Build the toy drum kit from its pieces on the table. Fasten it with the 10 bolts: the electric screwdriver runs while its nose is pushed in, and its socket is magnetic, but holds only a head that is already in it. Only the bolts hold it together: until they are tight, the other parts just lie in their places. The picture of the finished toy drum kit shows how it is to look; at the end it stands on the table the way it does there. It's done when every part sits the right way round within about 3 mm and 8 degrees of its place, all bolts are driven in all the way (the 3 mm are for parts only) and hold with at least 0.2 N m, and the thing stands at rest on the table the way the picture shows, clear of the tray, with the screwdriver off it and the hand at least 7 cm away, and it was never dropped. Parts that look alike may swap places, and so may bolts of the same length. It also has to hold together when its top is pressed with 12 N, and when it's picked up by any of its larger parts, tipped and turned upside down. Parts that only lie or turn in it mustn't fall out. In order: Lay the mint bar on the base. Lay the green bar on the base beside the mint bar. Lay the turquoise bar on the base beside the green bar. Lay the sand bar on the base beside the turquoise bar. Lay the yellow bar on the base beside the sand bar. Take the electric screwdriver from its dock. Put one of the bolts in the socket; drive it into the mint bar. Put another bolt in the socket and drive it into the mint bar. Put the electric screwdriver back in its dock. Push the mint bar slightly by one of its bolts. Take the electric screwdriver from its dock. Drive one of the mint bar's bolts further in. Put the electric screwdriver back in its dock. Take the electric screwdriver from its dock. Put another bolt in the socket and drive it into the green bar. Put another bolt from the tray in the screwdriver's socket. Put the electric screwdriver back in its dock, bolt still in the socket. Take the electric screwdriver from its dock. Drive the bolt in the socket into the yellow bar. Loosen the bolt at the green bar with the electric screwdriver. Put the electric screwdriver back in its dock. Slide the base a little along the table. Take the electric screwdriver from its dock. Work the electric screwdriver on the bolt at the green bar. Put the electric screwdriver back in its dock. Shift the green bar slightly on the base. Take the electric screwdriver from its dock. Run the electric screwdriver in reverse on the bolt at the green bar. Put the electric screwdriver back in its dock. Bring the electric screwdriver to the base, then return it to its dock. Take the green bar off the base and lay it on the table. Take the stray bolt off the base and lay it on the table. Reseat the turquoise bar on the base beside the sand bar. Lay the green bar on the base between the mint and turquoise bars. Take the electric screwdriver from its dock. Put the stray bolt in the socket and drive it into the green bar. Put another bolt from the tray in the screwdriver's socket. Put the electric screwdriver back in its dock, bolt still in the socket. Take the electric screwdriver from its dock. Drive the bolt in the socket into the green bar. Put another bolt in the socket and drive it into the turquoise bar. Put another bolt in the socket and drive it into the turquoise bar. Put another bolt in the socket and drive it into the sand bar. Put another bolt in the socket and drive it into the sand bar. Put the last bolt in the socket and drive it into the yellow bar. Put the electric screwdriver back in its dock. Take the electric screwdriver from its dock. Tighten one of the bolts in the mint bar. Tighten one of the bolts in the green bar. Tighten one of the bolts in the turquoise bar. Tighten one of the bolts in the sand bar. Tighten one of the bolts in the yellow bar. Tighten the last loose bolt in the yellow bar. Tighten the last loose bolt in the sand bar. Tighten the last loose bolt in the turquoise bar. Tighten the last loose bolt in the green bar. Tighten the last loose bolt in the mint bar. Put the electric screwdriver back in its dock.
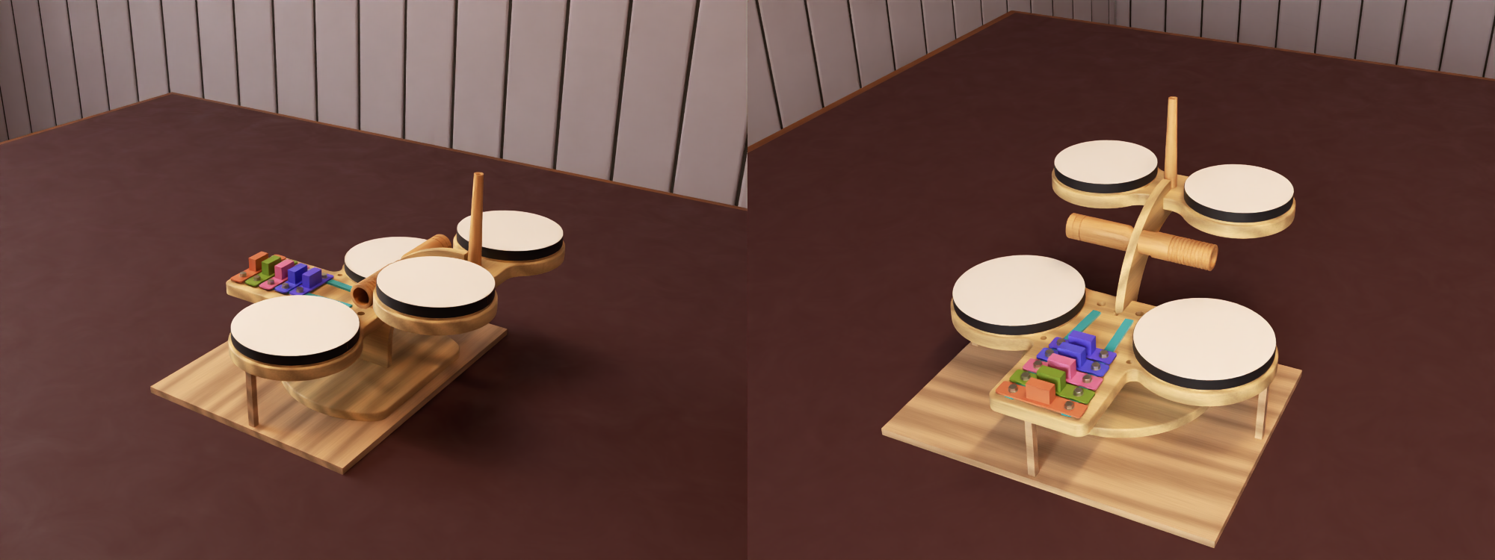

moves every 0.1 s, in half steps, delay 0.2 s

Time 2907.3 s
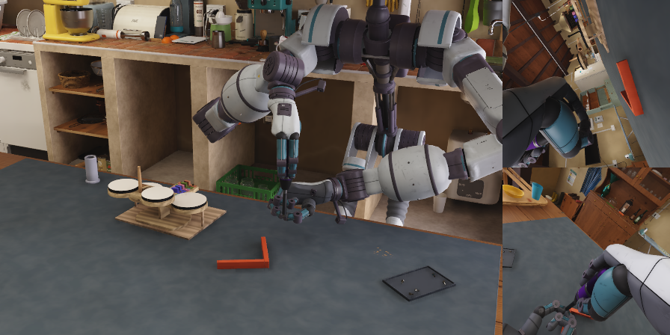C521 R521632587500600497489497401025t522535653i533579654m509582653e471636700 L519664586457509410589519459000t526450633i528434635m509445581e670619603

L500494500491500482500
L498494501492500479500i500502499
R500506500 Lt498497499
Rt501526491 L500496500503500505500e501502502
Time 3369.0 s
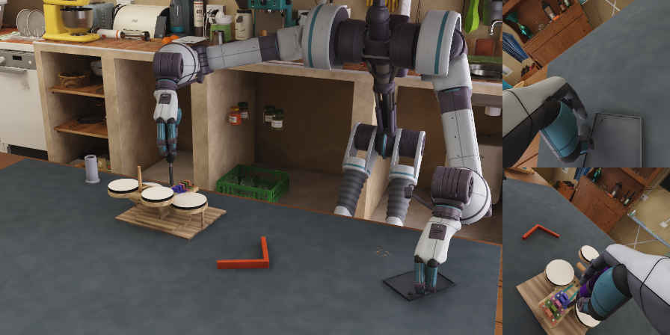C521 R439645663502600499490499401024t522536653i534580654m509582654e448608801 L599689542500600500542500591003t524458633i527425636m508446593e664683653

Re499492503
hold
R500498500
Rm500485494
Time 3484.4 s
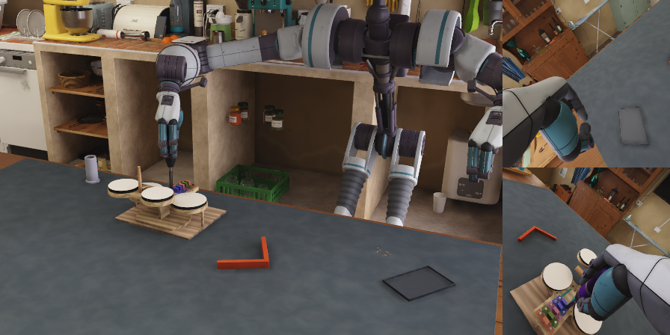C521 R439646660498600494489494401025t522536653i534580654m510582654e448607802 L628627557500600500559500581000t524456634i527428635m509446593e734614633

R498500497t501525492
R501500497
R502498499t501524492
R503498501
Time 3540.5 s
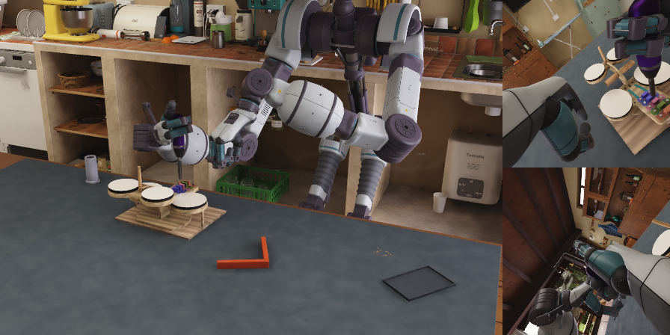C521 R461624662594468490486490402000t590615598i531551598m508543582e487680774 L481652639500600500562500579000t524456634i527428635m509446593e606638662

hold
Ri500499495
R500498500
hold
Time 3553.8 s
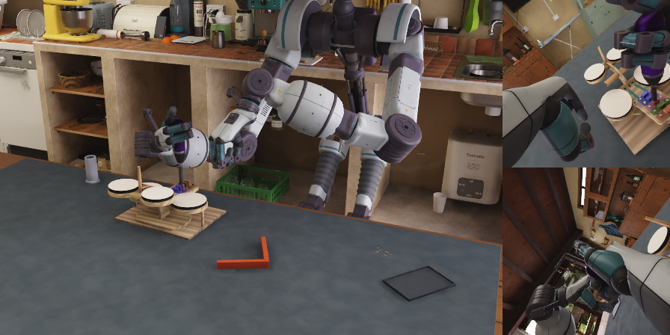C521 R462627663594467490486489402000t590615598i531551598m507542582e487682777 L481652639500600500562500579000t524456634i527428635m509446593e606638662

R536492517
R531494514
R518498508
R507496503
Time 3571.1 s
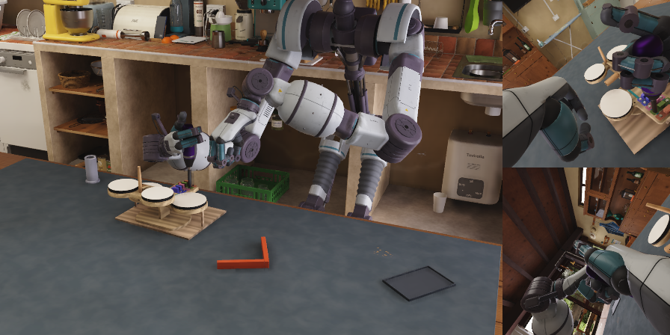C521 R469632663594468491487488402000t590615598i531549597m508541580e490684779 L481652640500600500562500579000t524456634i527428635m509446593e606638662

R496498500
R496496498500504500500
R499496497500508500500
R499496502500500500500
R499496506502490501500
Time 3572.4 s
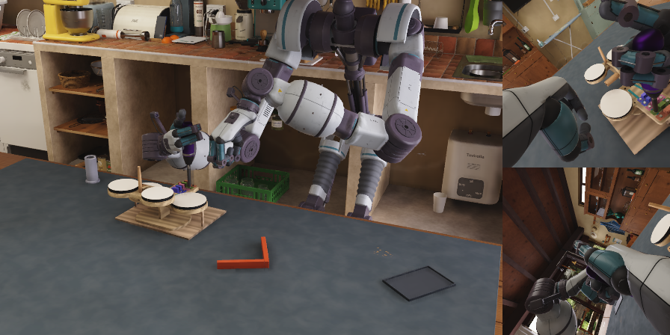C521 R468630663594467491486488402000t590615598i531549597m507540579e489684779 L481652639500600500562500579000t524456634i527428635m509446593e606638662

hold
hold
hold
hold
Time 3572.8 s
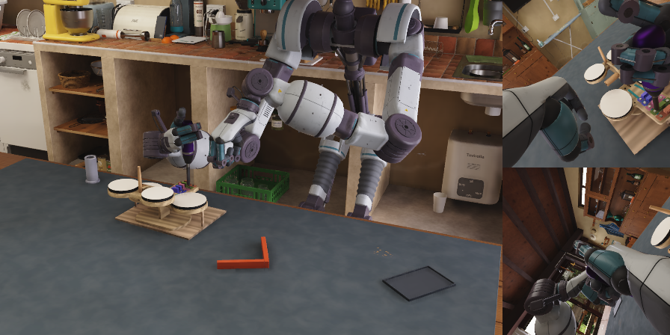C521 R468629663594467490485488402000t590615598i531549597m508540579e489684780 L481652639500600500562500579000t524456634i527428635m509446593e606638662

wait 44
R500496500
R501492498
R499488497
R494486493500498500500
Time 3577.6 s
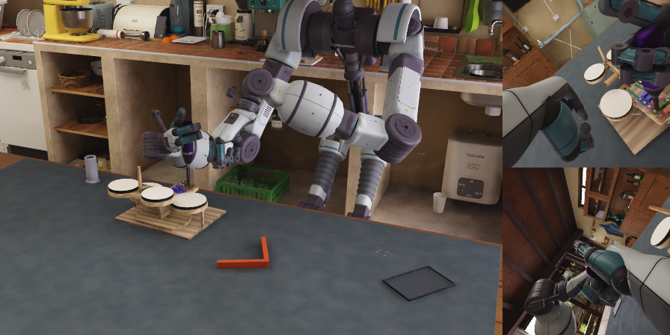C521 R468628663594467490485488402000t590615598i531549597m508540579e489684779 L481652639500600500562500579000t524456634i527428635m509446593e606638662

R490486489
R489488486498500499500
R492492489
hold
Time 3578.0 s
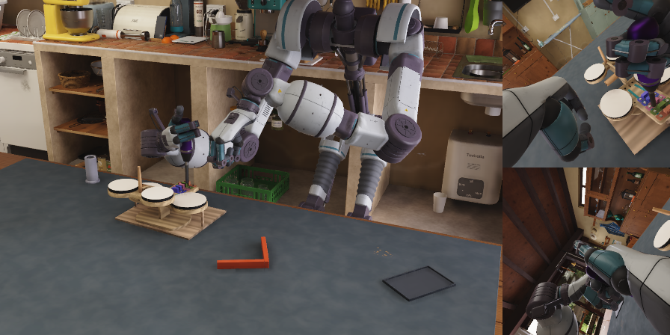C521 R466626661594466491486488402000t590615598i531549597m508540579e488682777 L481652639500600500562500579000t524456634i527428635m509446593e606638662

hold
hold
hold
hold
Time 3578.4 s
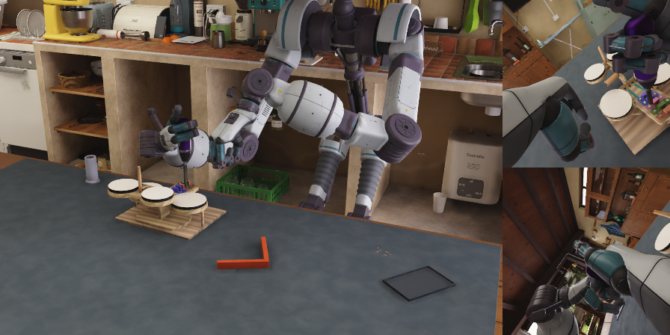C521 R466626660593466491486488402000t590615598i531549597m508540579e488682776 L481652639500600500562500579000t524456634i527428635m509446593e606638662

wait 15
R500500500
R503504499
R504510497
R505516498
R503514499
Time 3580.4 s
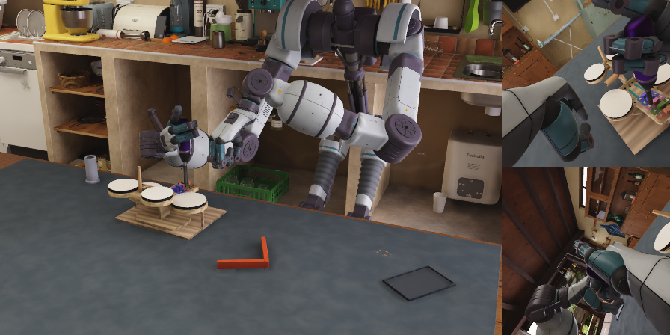C521 R466627660593466491486488402000t590615598i531549597m508540579e488682776 L481652639500600500562500579000t524456634i527428635m509446593e606638662

R502508501
R502506501
R502510501
R500514500
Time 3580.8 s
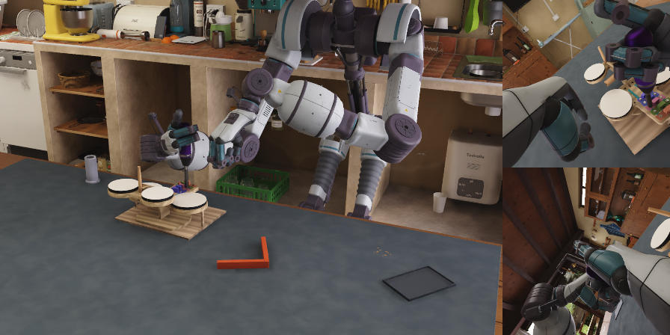C521 R467629660594466491486487402000t590615598i531549597m508540579e489682776 L481652639500600500562500579000t524456634i527428635m509446593e606638662

R499518502
R497516501
hold
hold
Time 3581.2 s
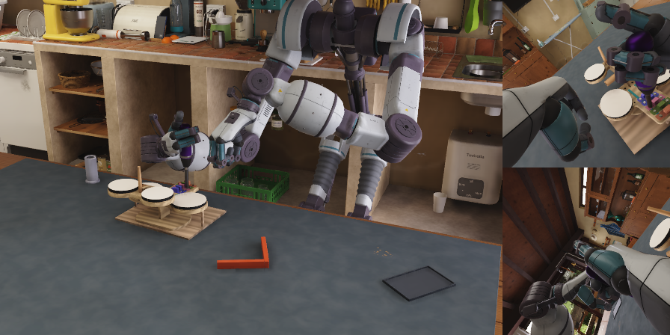C521 R467631660594467491486487402000t590615598i531549597m508540579e489682776 L481652640500600500562500579000t524456634i527428635m509446593e606638662

hold
R496508498
hold
hold
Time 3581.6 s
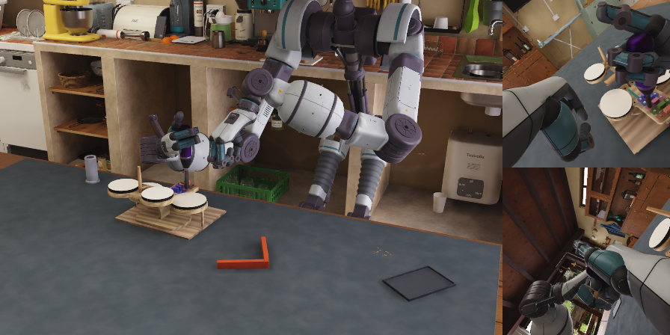C521 R467631660594467491486487402000t590615598i531549597m508540579e489682776 L481652639500600500562500579000t524456634i527428635m509446593e606638662

hold
R498510499
hold
hold
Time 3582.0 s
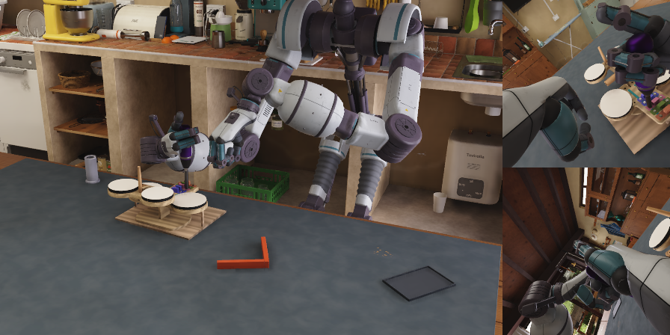C521 R467631660594467491486487402000t590615598i531549597m508540579e489682776 L481652640500600500562500579000t524456634i527428635m509446593e606638662

R496508498
hold
hold
hold
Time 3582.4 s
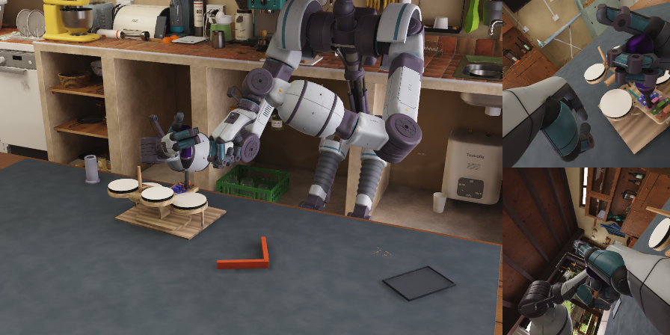C521 R467631660594467491486487402000t590615598i531549597m508540579e489682776 L481652640500600500562500579000t524456634i527428635m509446593e606638662

hold
R494510499i500499494m500502494
hold
hold
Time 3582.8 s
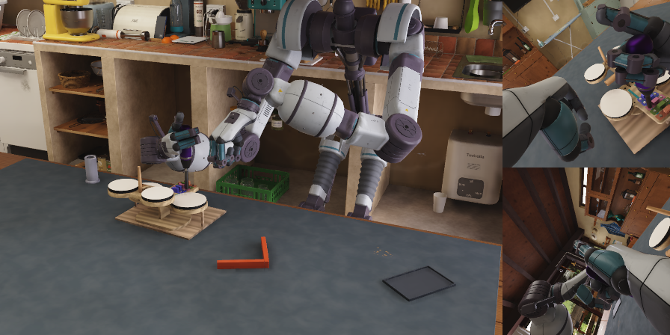C521 R467632660594467491486487402000t590615598i531548596m508540578e489682776 L481652640500600500562500579000t524456634i527428635m509446593e606638662

hold
R496506500
R494500499
R494498499503504499500
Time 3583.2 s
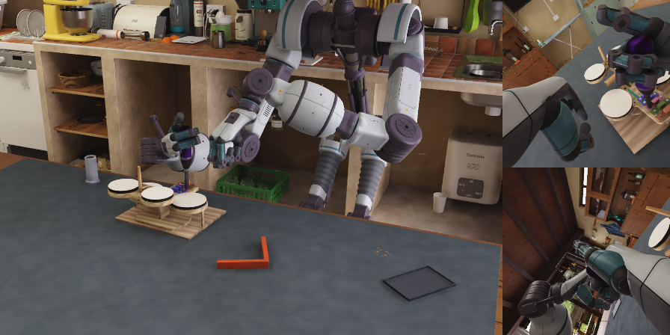C521 R467631660594467491486487402000t590615598i531548596m508540578e489682776 L481652640500600500562500579000t524456634i527428635m509446593e606638662

R495498497502508501500
R494498499500502500500
R494496504501492498500
R494494504502494501500
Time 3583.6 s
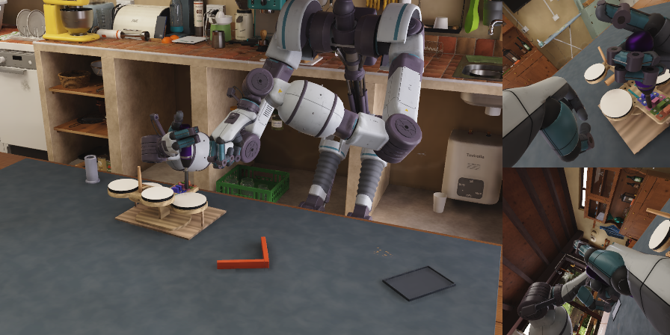C521 R467630660594467489484487402000t590615598i531548596m508540578e490683776 L481652639500600500562500579000t524456634i527428635m509446593e606638662

R495496497501506503500
R496496498501506503500
R497496505501494503500
R497494505
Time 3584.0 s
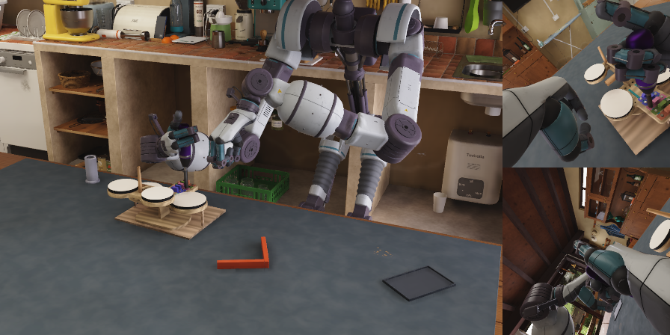C521 R466630660593466489484488402000t590615598i531548596m508539578e490683777 L481652639500600500562500579000t524456634i527428635m509446593e606638662

R498494499500502504500
R501494498500506504500
R502494501500502504500
hold
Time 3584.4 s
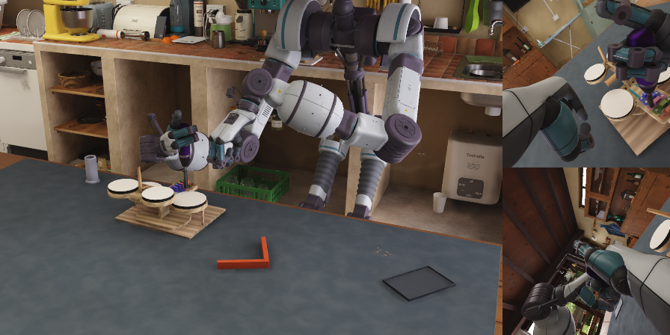C521 R466630660593465490485488402000t590615598i531548596m508539578e489683776 L481652639500600500562500579000t524456634i527428635m509446593e606638662

R502494501
hold
hold
hold
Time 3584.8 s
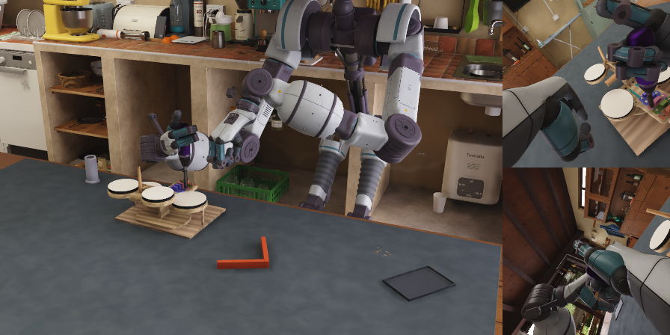C521 R466629660593465490485488402000t590615598i531548596m508539578e489682776 L481652639500600500562500579000t524456634i527428635m509446593e606638662

hold
hold
hold
R504498502500496504500
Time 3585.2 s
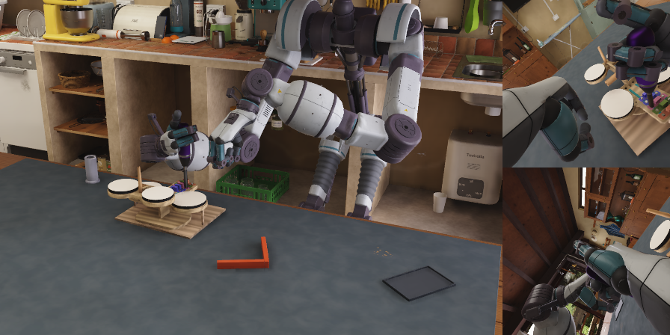C521 R466629660593465490485488402000t590615598i531548596m508539578e489682776 L481652639500600500562500579000t524456634i527428635m509446593e606638662

R504502502500494504500
R504504500499498506500
R504504495500508504500
R504502495500506504500
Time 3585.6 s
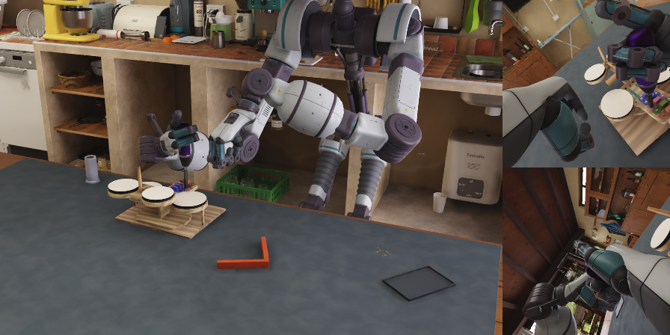C521 R466630660593465491486488402000t590615598i531548596m508539578e488682776 L481652640500600500562500579000t524456634i527428635m509446593e606638662

R504502500500494504500
R502500501501492503500
R499500497501504503500
R499500497500504504500
